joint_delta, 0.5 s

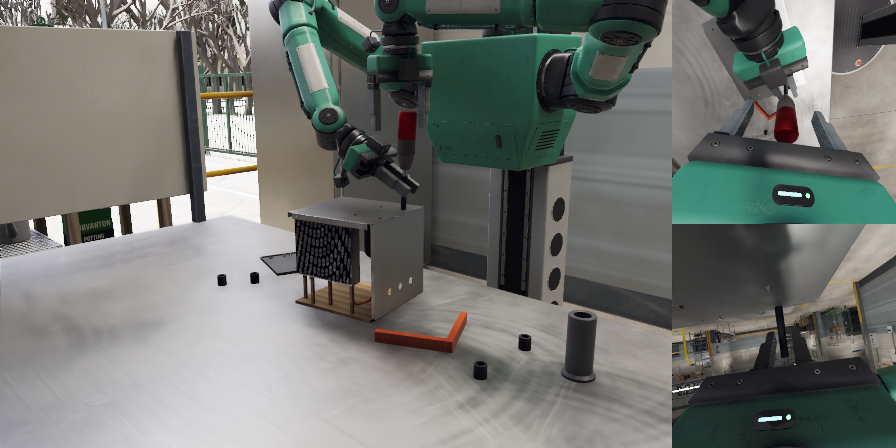R joints 120 9 -141 105 -132 -30 -131, 499 113 231, -18 84 -51, -98 -20 1, 24. L joints 109 33 -91 109 -71 94 147, 504 98 353, -1 -1 -100, -94 33 0, 86. Torso joints 616. Camera 1343 864 438, -64 -73 -24, -75 67 -3

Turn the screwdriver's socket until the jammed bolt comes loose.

R316662753608582890374500
